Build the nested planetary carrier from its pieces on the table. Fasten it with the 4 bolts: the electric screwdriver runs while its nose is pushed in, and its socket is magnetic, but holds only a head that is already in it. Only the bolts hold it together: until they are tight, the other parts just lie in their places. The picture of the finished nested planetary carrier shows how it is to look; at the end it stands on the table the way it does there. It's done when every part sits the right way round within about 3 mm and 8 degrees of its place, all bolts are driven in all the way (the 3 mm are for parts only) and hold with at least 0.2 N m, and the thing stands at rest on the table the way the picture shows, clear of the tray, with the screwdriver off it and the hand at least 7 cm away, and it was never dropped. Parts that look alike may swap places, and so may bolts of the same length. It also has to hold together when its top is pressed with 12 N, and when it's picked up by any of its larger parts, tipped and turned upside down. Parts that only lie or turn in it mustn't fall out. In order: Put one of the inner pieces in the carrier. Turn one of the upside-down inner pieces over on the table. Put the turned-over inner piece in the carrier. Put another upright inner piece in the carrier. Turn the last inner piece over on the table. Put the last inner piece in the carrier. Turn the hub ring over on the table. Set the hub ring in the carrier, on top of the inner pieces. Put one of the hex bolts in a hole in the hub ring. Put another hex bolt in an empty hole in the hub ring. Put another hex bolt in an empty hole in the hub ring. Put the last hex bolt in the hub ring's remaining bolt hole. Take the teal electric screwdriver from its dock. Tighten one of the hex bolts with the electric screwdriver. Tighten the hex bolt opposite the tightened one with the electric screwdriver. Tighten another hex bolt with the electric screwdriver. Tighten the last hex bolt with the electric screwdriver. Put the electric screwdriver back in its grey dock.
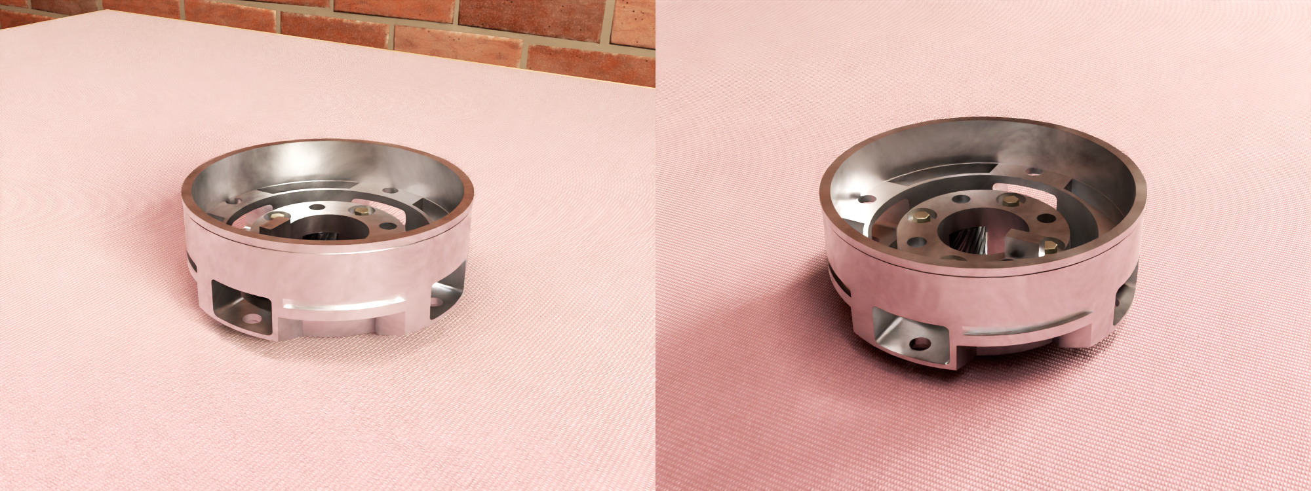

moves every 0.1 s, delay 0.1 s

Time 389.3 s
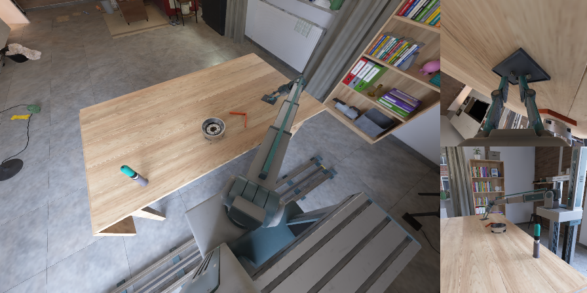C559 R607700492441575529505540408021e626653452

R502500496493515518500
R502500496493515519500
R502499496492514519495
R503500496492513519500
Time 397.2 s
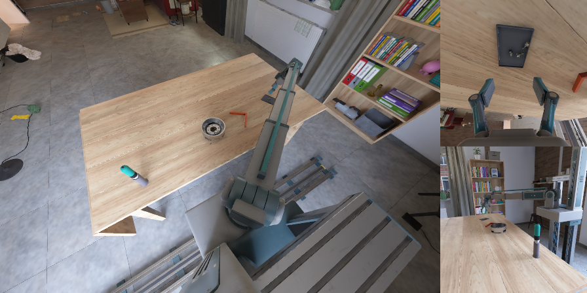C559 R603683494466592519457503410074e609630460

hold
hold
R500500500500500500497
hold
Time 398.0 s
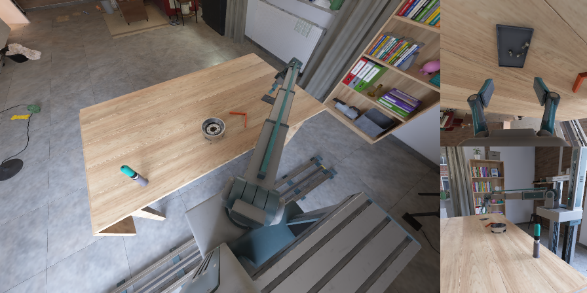C559 R603683494466592519457503410076e609630460

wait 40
R500500500500500501503
R500501500501499502503
R501503500502499504490
R502505500503498508500
R503508501504497512487
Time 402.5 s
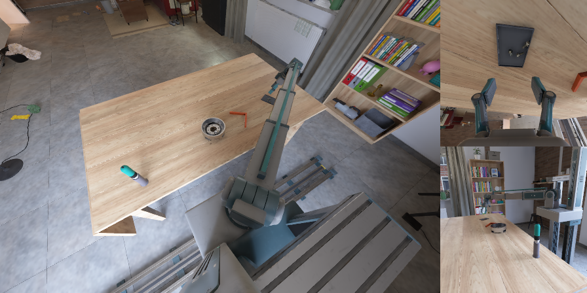C559 R603684494462590520458503409066e611632460

R504512500506496516500
R505514500507496519488
R505515500508495522500
R505515500509495523487
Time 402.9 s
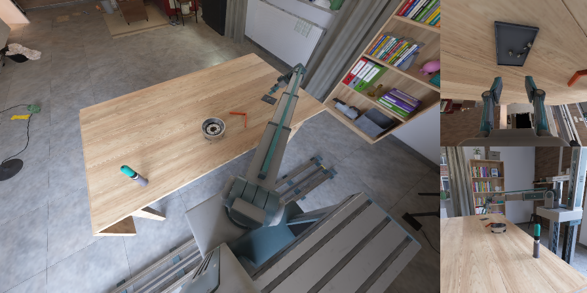C559 R604689494444580524462501407044e621640458

R506516500510495523500
R506515500510496523490
R507514499509497521500
R506513499509497519495
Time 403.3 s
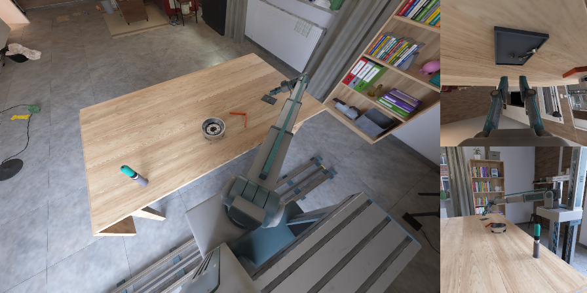C559 R606694494425561528466502406022e633654457

R504513499507498516500
R503513499506498512500
R501515500
R501514500502499504500
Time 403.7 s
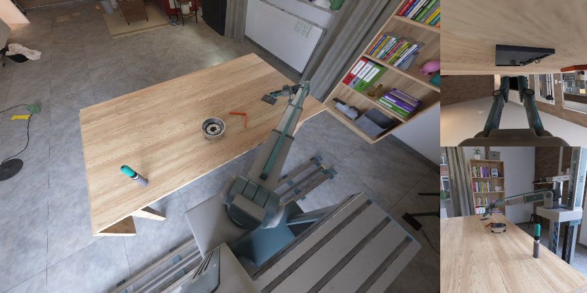C559 R607699494417547530468503405017e639665456

R500510500
hold
hold
hold
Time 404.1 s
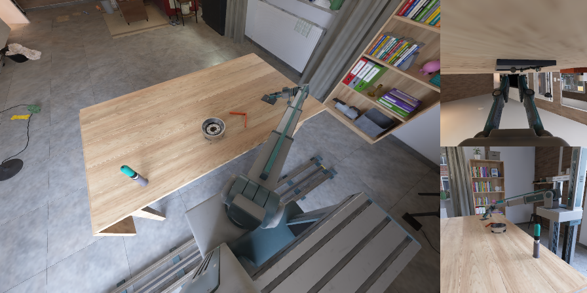C559 R607701494416545530468504405017e639668456

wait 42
R500498500
R500494500
R500485500
R500475500499500499500
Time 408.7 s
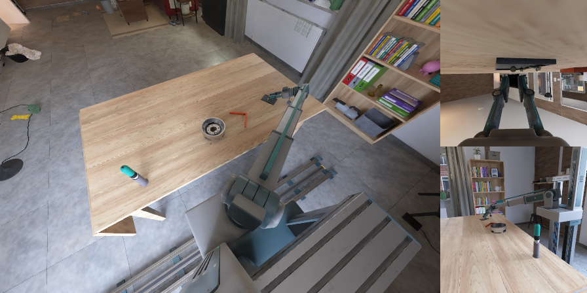C559 R607700494416545530468503405017e639667456

R500470500499500497506
R499471500498500494500
R497478500497500490515
R496486500495500486500
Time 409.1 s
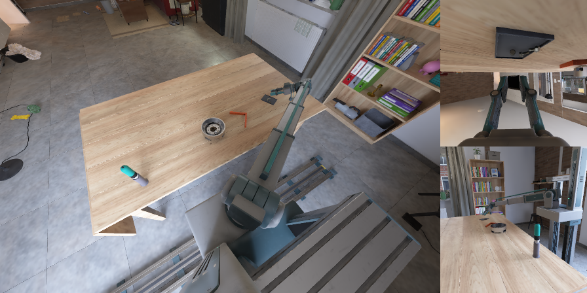C559 R607691494419550529469503405032e637656456

R495490500494500482513
R494493500493500480500
R494493500493500478513
R495494501492500477500
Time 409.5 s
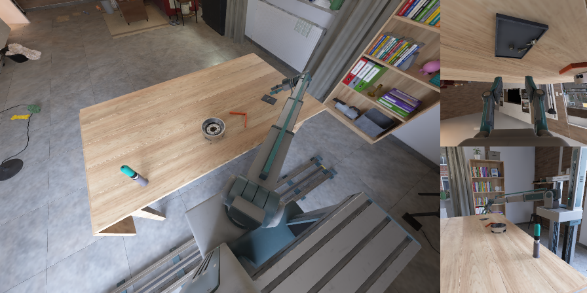C559 R605687494431568525469503405056e629645458

R495494501492500477511
R495493501493500477500
R495494500493500479508
R496494500494500482500
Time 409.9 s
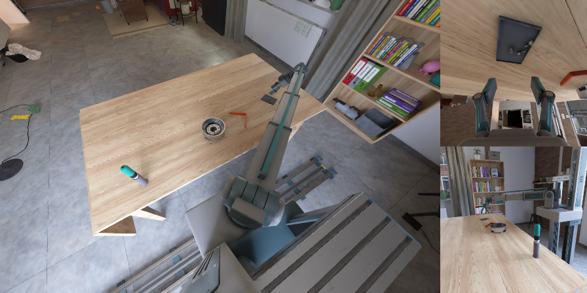C559 R603685494450585518470503405075e617635461

R497495500495500485500
R498497500497500489500
R499498500498500493500
hold
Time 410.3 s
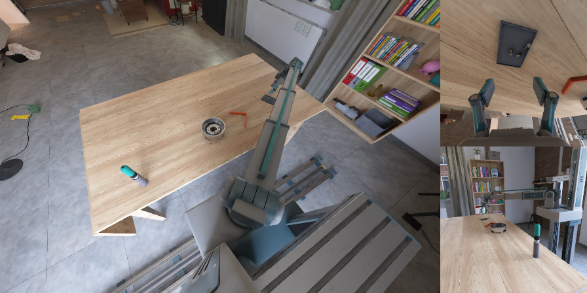C559 R602683494462591515471503404074e611630463

R499499500499500499505
hold
R500499500500500500500
R500500500
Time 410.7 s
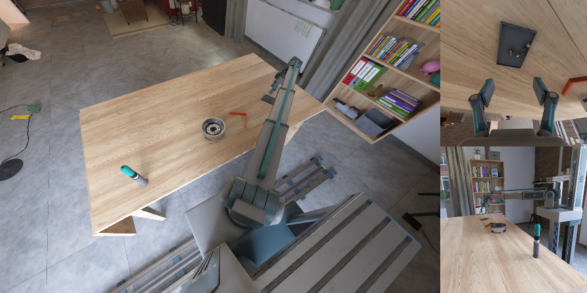C559 R602683494463592514471503404080e610630463

R500500500500500500496
hold
hold
hold
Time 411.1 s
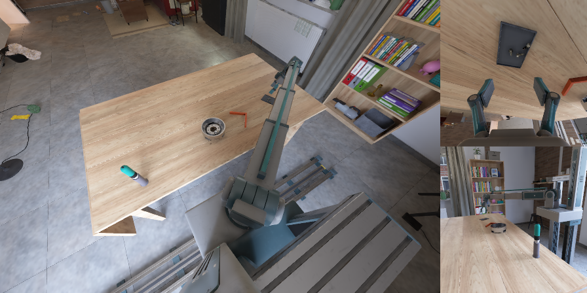C559 R602683494463592514471503404076e610630463

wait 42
R500500500500500500503
R501501500501500502500
R501503500502500504490
R502506500503500508500
R503509500504500512477
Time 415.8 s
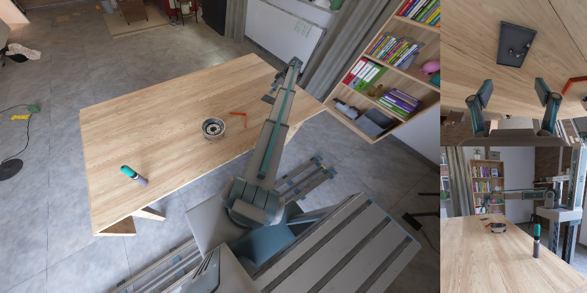C559 R602684494461591515470503405076e612631462

R504512500505500517500
R505514499506500520488
R505515500507500522500
R505515500508500523485
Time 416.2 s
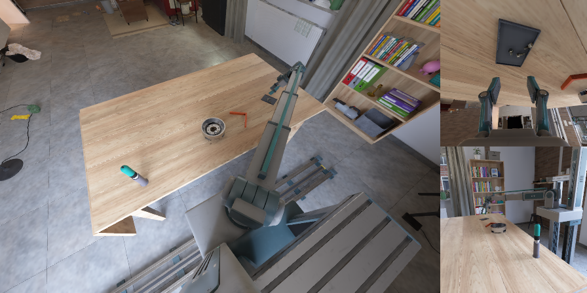C559 R604688494445581520470503405042e622640460

R505516500508500524500
R506515500508499523490
R506514500508500522500
R506513500507500520496
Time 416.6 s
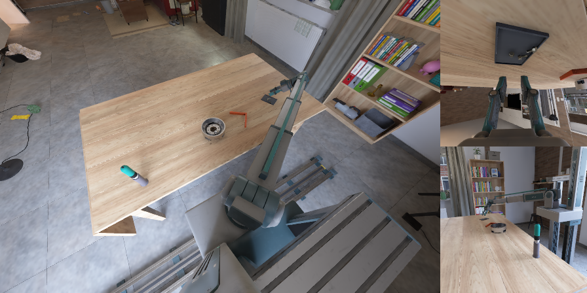C559 R605693494427563526470503405022e633654458

R505514500505500516500
R504514500504500512500
R502515500503500508500
R501514500
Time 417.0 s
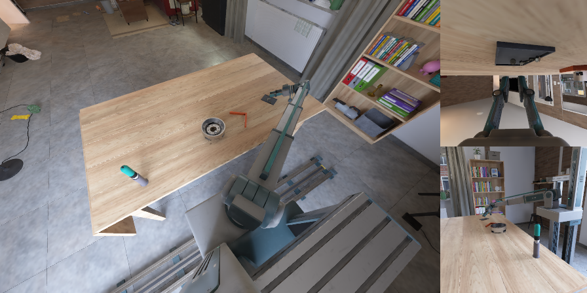C559 R606698494417548529469503405018e639665457

hold
R500505500
hold
hold
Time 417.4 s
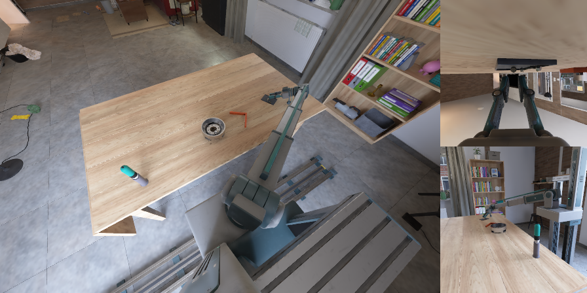C559 R607701494416545529469504405018e639668456

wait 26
R500501500
R500503500
R500506500
R500507500
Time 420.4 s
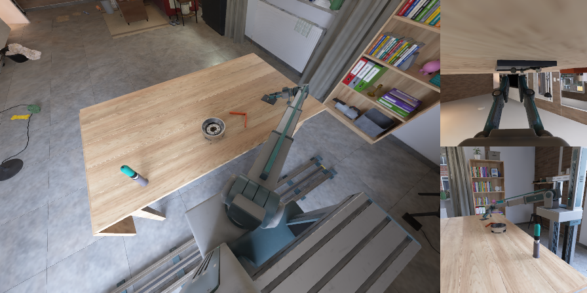C559 R607702494416545529469504405018e639669456

R500507500500501500500
R500507500
R500506499
R500505500
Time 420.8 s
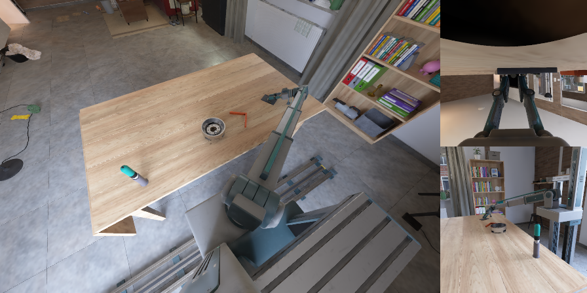C559 R607704494416545530468504405018e639671456

R501503500
R501503500
R500503500
hold
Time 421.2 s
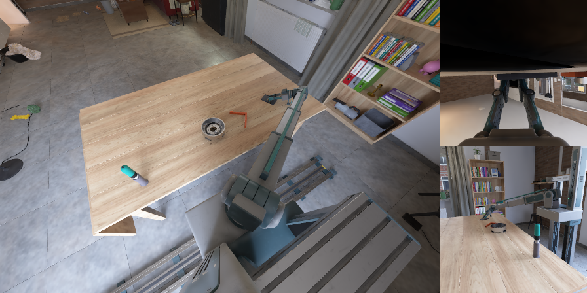C559 R607705494416545530468504405018e639672456

R500503500
R500504499499500500482
R500500500500500500500
hold
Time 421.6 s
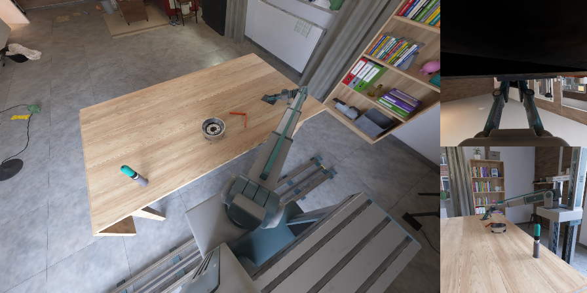C559 R607705494416545530468503405011e639672456

hold
hold
hold
hold
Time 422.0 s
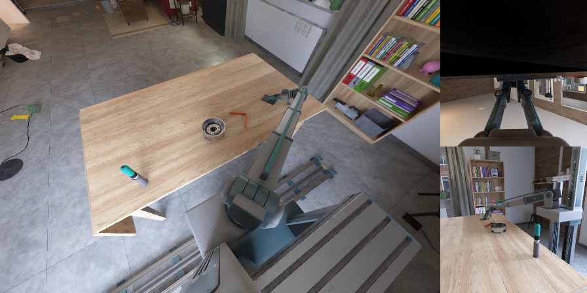C559 R607705494416545530468504405011e639672456

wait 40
R500499500
R499495500
R497488499
R493478496499500498500
R486470492499500496500
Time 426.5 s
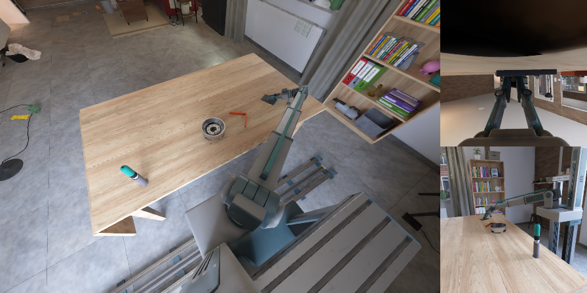C559 R606702494416545530468503405011e638669456

R474467483498500492500
R463468476497500489500
R456468471496500486500
R453468468495500485500
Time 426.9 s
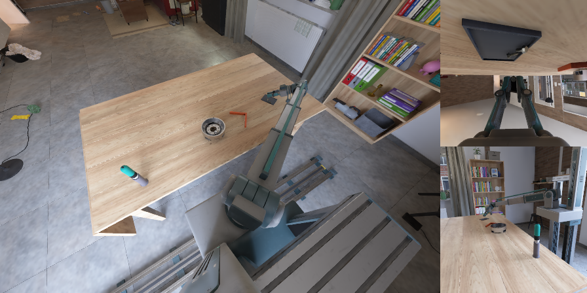C559 R596692487421555529468504405011e626655449

R452470465495500485500
R450473463495499485500
R448478463495499485500
R446483463495499484500
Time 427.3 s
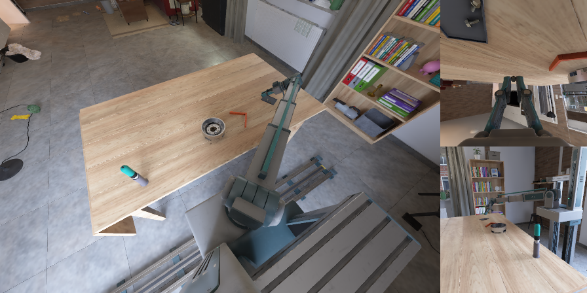C559 R581682476432569525469504405011e606640439

R445488463495500484500
R445493463495500484500
R444496463495500485500
R443499463495499485500
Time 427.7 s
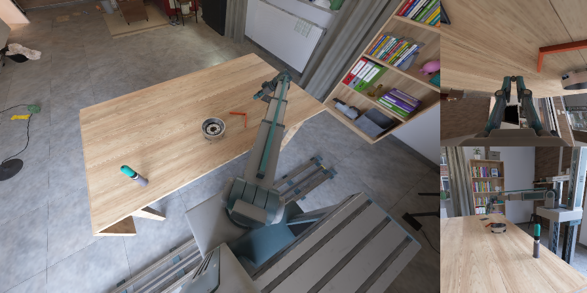C559 R563679464445581521470505405011e583631428

R443501463495499485500
R443502462495500485500
R444502462495500485500
R445502461495500485500
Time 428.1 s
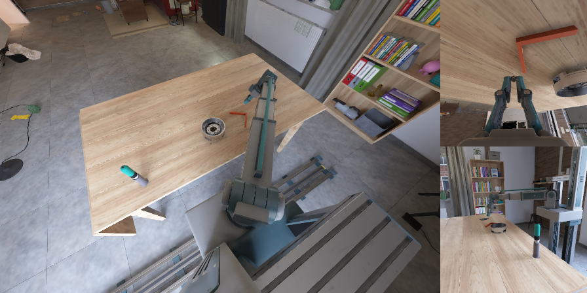C559 R545679452460590516471504404011e559627418

R445502461495499485500
R445502462495499485500
R445503462495499485500
R446504463495500484500
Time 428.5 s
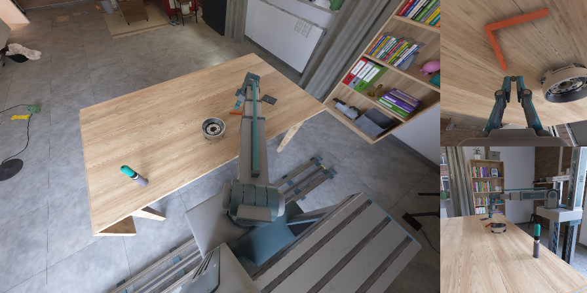C559 R527679440476596511473504404011e536624408

R446505463495500485500
R446506463495500485500
R447507463495500485500
R449507463495500485500
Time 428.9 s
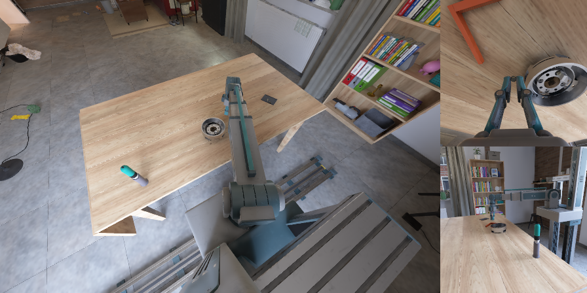C559 R512681429490599506474504404011e519624401

R454506467495499487500
R461504472496499489500
R471503480497500493500
R480501486498500495500
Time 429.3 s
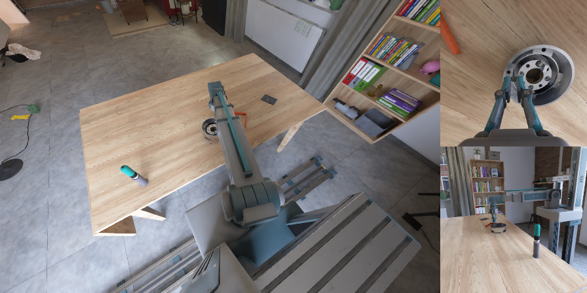C559 R496682418506600501475503403011e496626393

hold
hold
hold
hold
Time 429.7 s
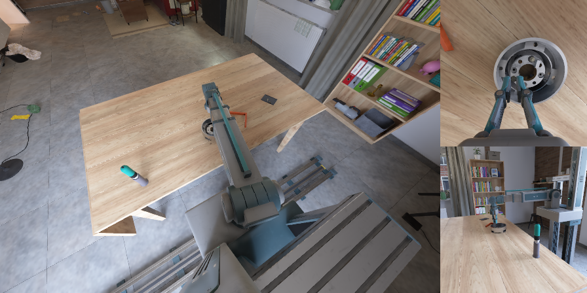C559 R494682416508600500475503403011e493626391

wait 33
R500501500
R500503500
R500505500
R500506500
R500507500
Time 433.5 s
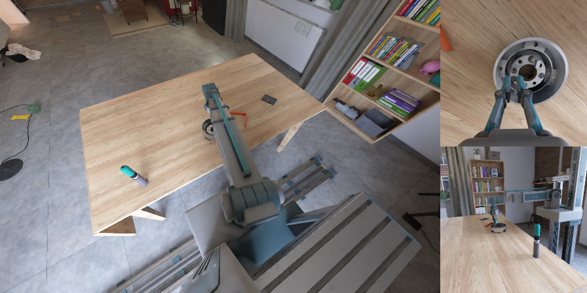C559 R494683416508600500475503403011e493627391

R500507500
R500507500
R500507500
R500507500
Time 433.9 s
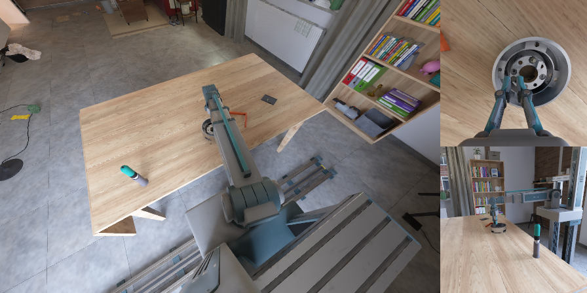C559 R494686416508600500475502403011e493629391

R500507500
R500507500
R500507500
R500507500
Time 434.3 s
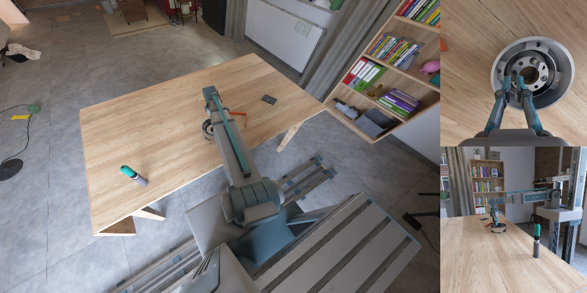C559 R494688416508600500475503403011e493631392

R500507500
R500507500
R500506500
R500506500
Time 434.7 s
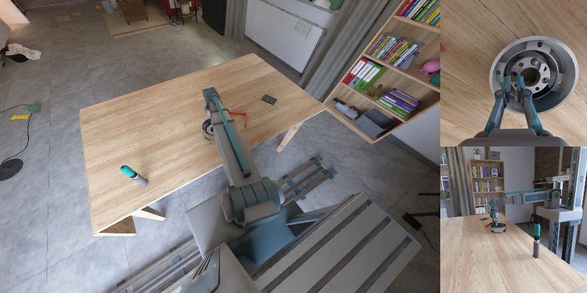C559 R494690416508600500475502403011e493633392

R500506501
R500506501
R500505500
R500504500
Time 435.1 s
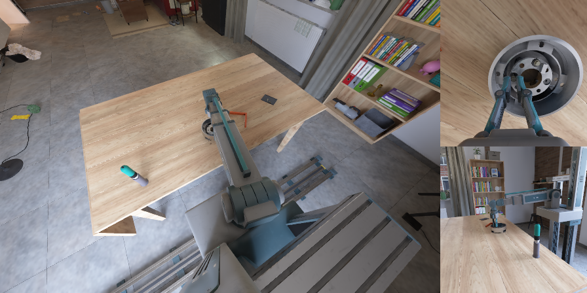C559 R494692416508600500475503403011e493634392

R500504500
R500504500
hold
R500502500
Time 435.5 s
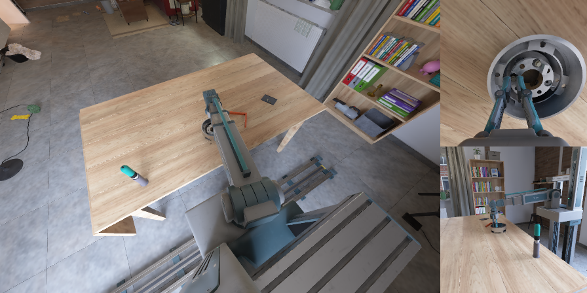C559 R494693416508600501475503403011e493635392

R500500500
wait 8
R501499500
R501498499
hold
hold
